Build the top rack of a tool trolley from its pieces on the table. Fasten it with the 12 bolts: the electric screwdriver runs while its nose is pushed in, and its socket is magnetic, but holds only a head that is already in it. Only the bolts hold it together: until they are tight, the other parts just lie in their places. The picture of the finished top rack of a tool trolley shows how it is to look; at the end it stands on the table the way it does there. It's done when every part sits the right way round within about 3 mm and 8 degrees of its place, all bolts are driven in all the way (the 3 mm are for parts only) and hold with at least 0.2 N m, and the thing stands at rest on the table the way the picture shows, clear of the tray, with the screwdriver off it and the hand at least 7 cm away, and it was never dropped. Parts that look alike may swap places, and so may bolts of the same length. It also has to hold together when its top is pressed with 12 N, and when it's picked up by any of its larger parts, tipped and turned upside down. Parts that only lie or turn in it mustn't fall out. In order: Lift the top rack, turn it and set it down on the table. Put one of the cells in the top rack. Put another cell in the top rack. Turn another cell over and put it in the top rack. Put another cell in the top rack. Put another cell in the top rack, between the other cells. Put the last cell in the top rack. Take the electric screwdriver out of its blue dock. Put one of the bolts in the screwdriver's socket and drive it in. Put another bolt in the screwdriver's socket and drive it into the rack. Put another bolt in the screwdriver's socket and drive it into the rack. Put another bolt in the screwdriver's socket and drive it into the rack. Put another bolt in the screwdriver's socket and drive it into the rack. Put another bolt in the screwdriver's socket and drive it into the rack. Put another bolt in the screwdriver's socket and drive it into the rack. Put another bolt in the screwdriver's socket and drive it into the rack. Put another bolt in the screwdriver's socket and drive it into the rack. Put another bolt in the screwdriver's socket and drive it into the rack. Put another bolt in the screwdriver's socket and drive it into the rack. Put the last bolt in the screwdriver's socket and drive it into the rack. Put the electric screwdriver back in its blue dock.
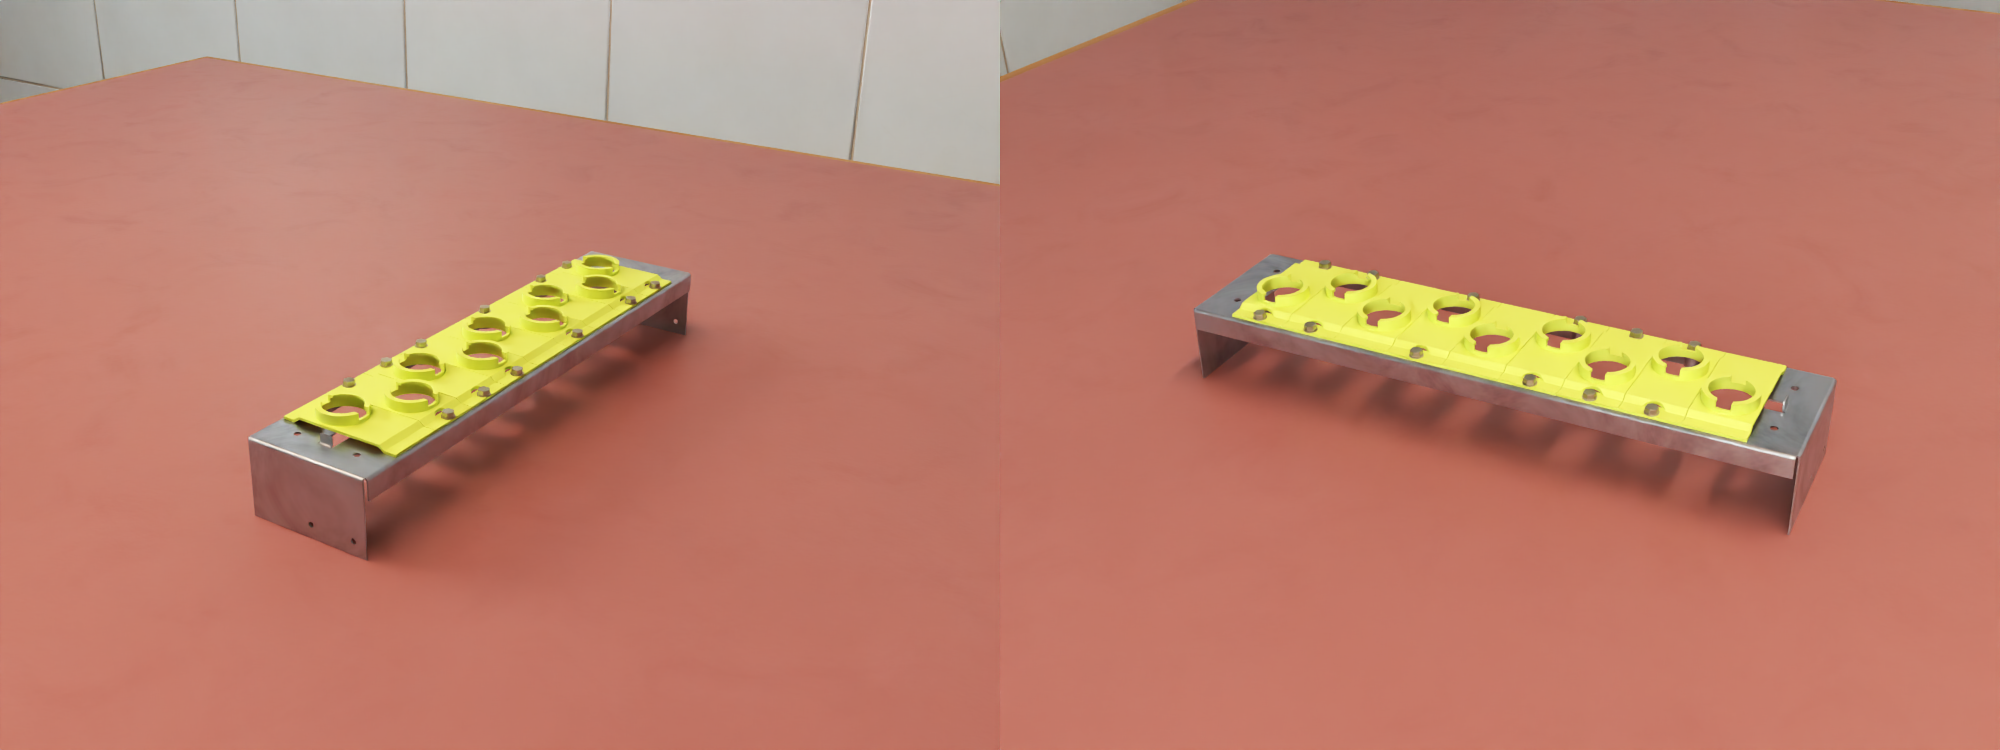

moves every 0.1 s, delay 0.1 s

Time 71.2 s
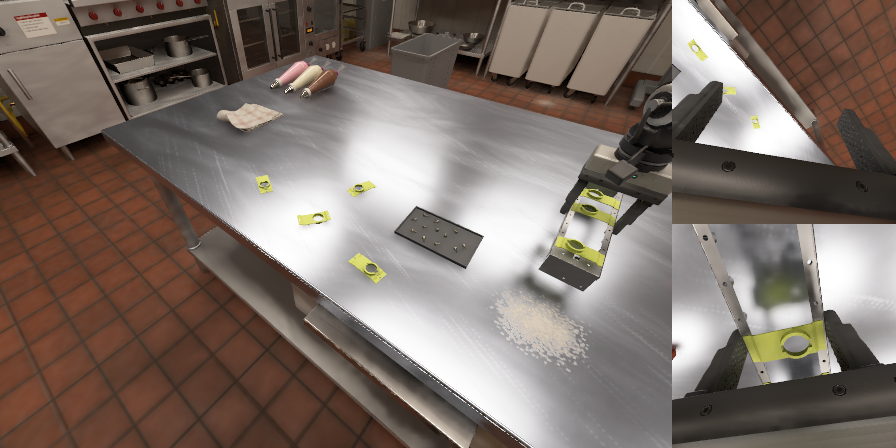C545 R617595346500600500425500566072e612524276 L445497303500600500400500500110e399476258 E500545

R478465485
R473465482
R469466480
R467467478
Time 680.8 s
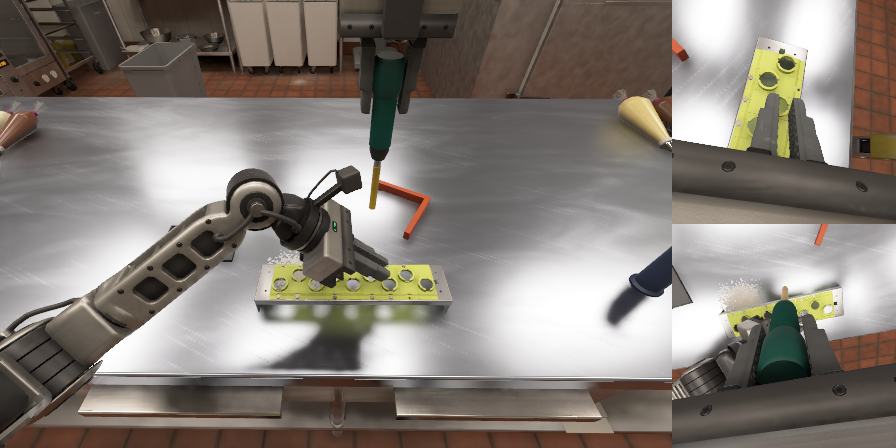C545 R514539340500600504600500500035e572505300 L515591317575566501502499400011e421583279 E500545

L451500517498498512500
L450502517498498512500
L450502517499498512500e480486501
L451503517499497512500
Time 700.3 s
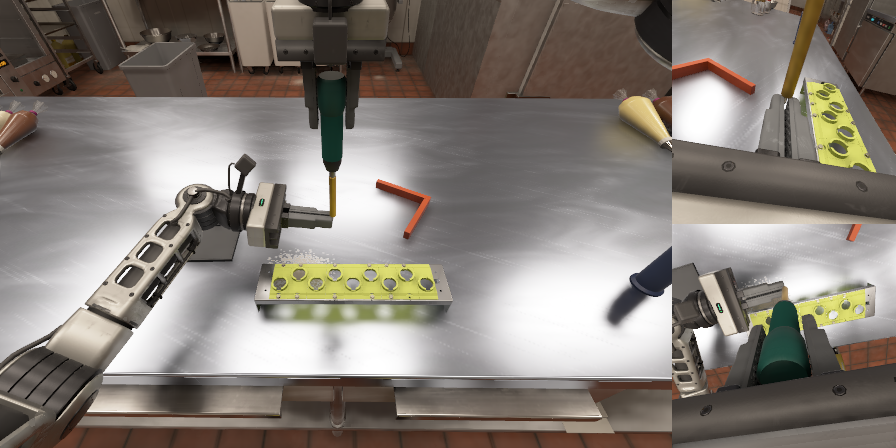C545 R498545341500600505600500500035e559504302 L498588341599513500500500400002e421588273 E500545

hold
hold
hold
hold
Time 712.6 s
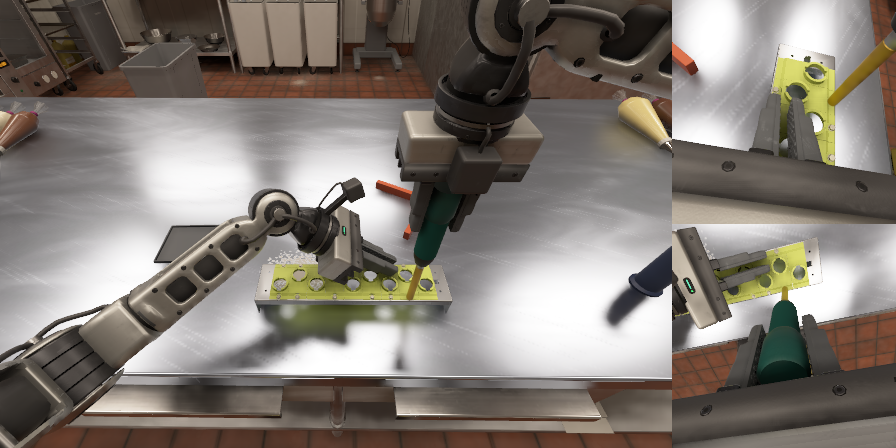C545 R528562312500600504600500500035e597522293 L523599325582557500500500400009e426586278 E500545

R501504500
hold
R500505501
R500504501
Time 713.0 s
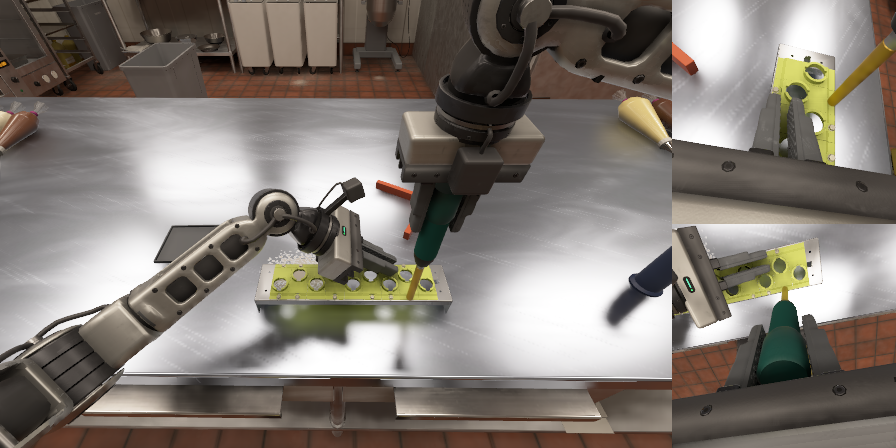C545 R528562312500600504600500501035e598522293 L523599325582557500500500400009e426586278 E500545

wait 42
L500504500
R500503500 L500505500
R501500500 L499506500
R501497500 L499507500
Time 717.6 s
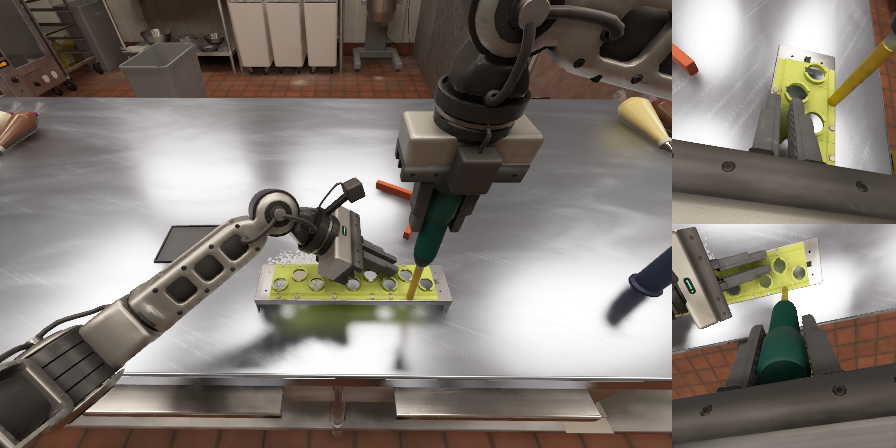C545 R528562312500600504600500500035e597522293 L524599325582557500500501400009e426586278 E500545

R501493500
R502489501500502500500
R505485501500507500500
R508487502500513500500 L498505499
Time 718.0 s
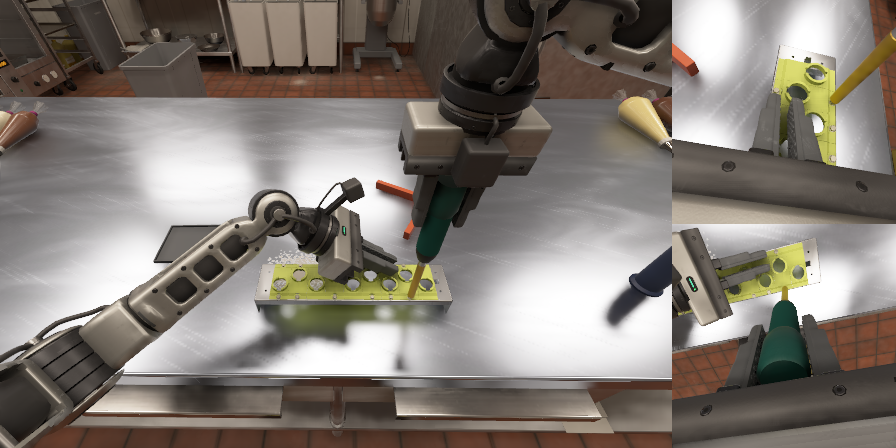C545 R529559312500600505600500499035e598521293 L524599325583556500500501400009e426586278 E500545

R514490503500522501500 L497501500
R519492502499529501500 L495497500499500502505
R522493502499534502500 L494491500
R523493503500537502500 L493486500500500501509
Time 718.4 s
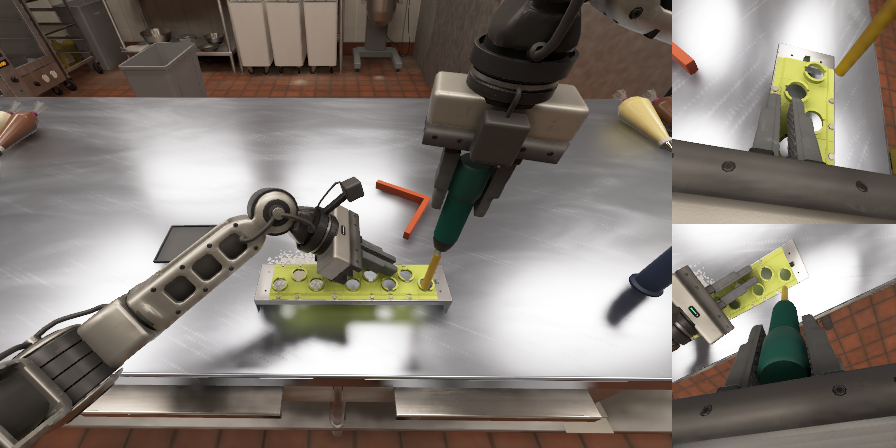C545 R535555313500600504595501468035e601519290 L523599325582557500500500400009e425586278 E500545

R525494503500538501500 L488483499501500503500
R526495503500538501500e516496483 L480481497500500506517
R525494503500538501500 L471479496500500509500
R525493503500538501500 L464477495500500511507
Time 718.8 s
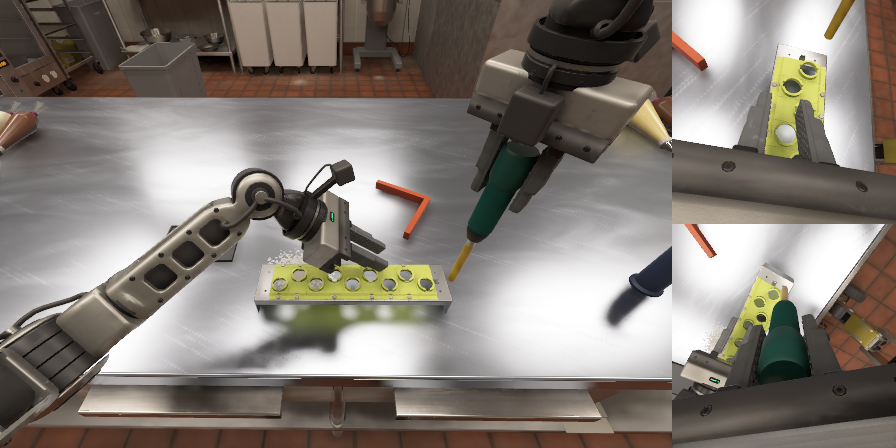C545 R546553314499600504561504421035e609518282 L517592324579561500500500400026e421582280 E500545

R525494503500539502500 L459476494500500513500
R525494503500539502500 L456475494500501515507
R525494503500538501500 L454474494499501516500
R525494503499538501500e510498485 L454474494499500515508
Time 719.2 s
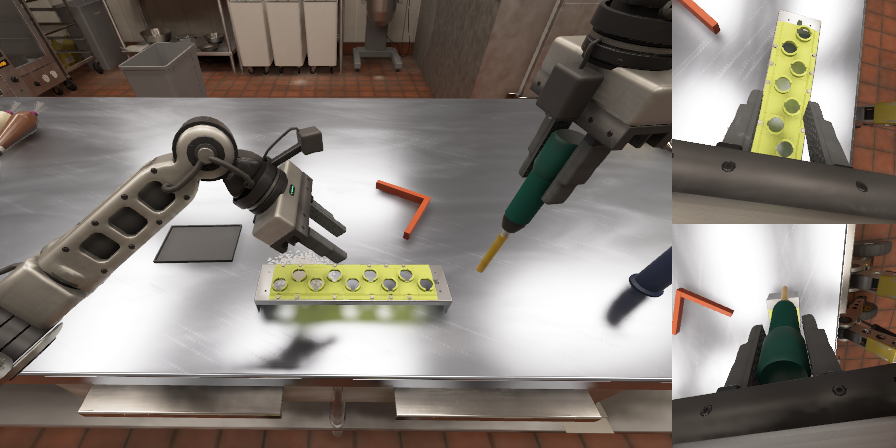C545 R557550315499600504506504400035e615518275 L499581322566576500500501400040e411572284 E500545

R525494503499539502500 L454474493500500515500
R525494503500539502500 L455474493500501516507
R525495503500538501500 L455474493500501516500e479463502
R525494503500538501500 L454474494499500515508e473453497
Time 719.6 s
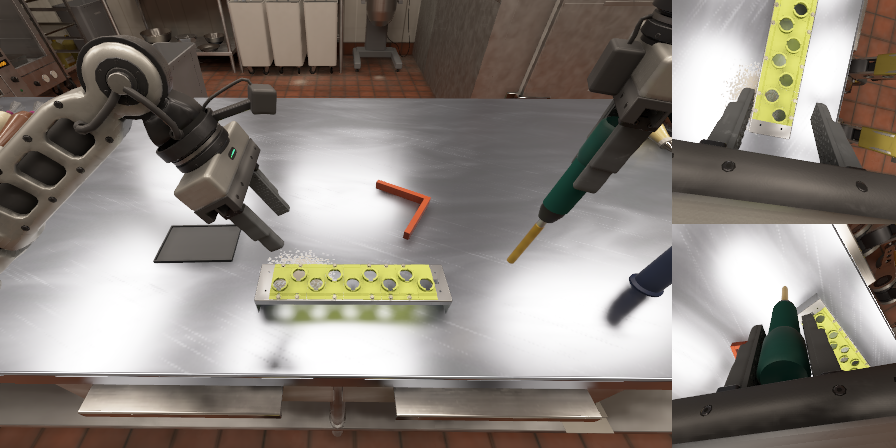C545 R570547317499600504442502418035e620518268 L477568318544590500500501400055e399555286 E500545

R525494502500538501500 L453474494499500515500e473450493
R525494502500538501500 L453473494500500515507e477452489
R525494503499538502500 L453473494500500515500e480455486
R525493502499539502500e504500491 L454473494499500515500e484459484
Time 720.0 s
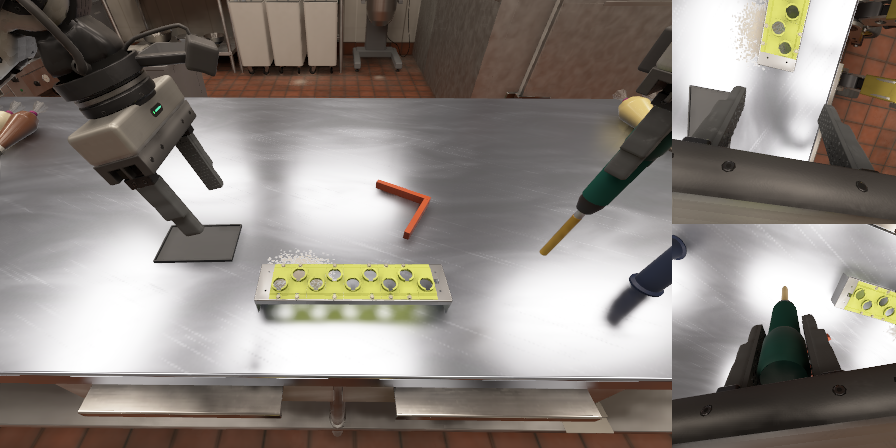C545 R580545318499600504409501457035e622518264 L458557316524597500500500400070e390538283 E500545

R525494502500539501500 L459476495499500514500e488467485
R524493503500538501500 L466480495500500511500e491473486
R525495503499538501500 L476487496500500508500e494482489
R525494504499538501500 L486492498500501505500e497487493
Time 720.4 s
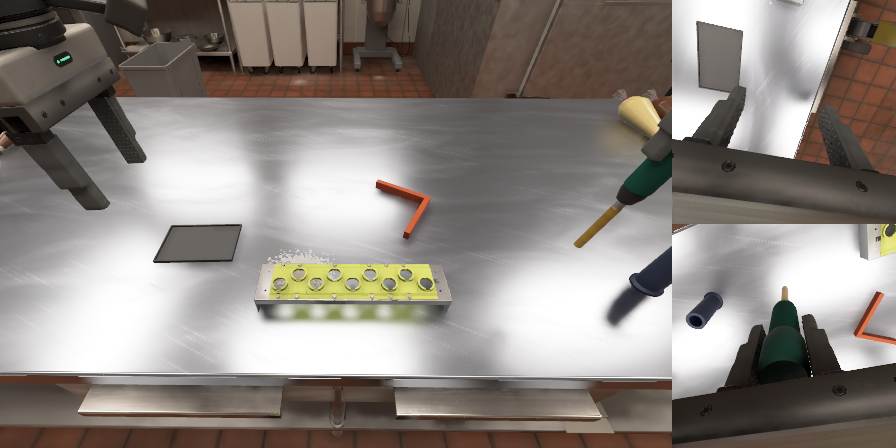C545 R591543319499600504401498516035e623518260 L440547314505600500500500400070e384523276 E500545

R525494503500538501500 L493496500
R525494502500539501500 L498499500500500501500
R525494502500539501500
R525494503499538502500
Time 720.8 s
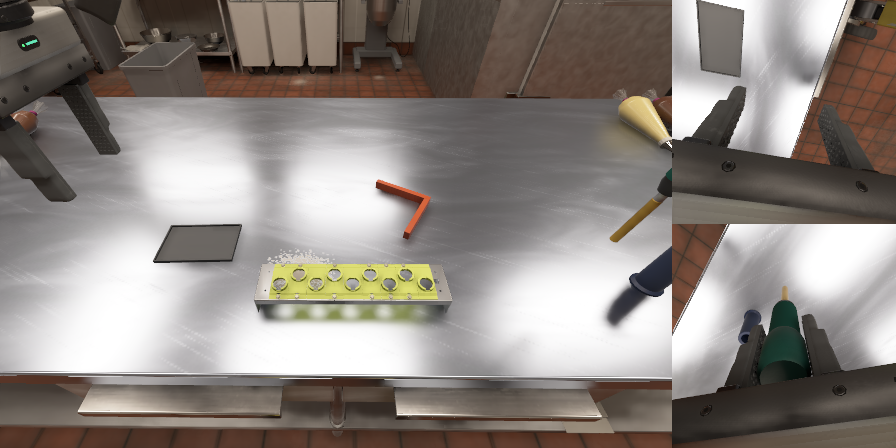C545 R603540321499600504433496574035e624519258 L436545313500600500500500400070e383520274 E500545

R525494503499538502500e500495498 L500500500
R524494504500538501500
R524494504500538501500e499493498
R525494503499538501500
